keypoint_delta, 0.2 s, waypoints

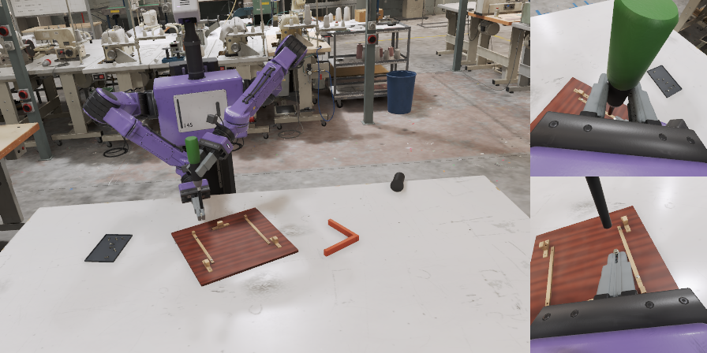R -256 717 1246, 26 47 -84, -96 0 -30, 2. L -243 545 1219, -59 50 -64, -73 0 68, 31. Base. Camera 1562, -3 43 90, 100 7 0

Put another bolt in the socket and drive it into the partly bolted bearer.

R502501508497496496505496498 L492507523528500474484500517 B500500500
